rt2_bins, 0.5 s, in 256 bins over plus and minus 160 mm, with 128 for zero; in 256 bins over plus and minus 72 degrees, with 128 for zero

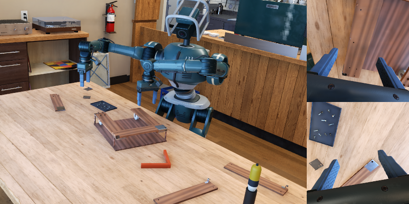R 395 -452 180, 0 0 -100, 96 27 0, 80. L 379 -54 150, 0 0 -100, 83 -56 0, 80. Base. Camera 1882 700 803, -84 -40 -36, -46 89 8

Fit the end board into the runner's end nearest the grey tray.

0 115 46 98 128 128 89 70 128 128 128 128 128 128 70 128 128 128
